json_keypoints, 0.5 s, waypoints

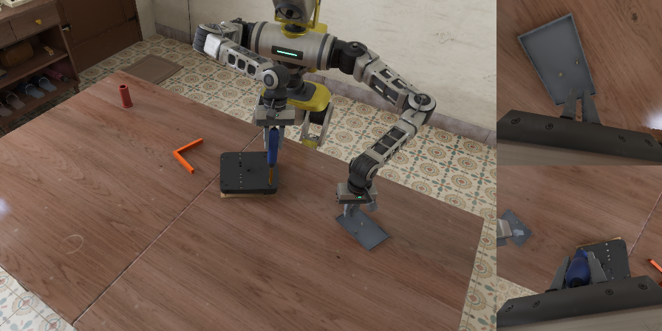R 483 97 998, 22 11 -97, 45 -90 0, 30. L 475 369 799, 0 0 -100, 43 -90 0, 11. Base. Camera 1298 362 1748, -66 -28 -70, -40 92 1
{"right": {"points": [456.0, 83.4, 1114.4, 471.6, 119.2, 998.2, 494.0, 74.2, 998.2]}, "left": {"points": [475.1, 369.3, 918.6, 481.5, 355.5, 798.6, 468.4, 383.3, 798.6]}, "base": [0.0, 0.0, 0.000]}

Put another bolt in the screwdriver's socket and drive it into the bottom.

{"right": {"points": [451.2, 80.2, 1101.3, 473.6, 102.5, 985.1, 482.5, 84.5, 985.1]}, "left": {"points": [474.9, 369.3, 918.7, 481.4, 355.4, 798.7, 468.2, 383.2, 798.8]}, "base": [-0.2, 0.0, 0.000]}
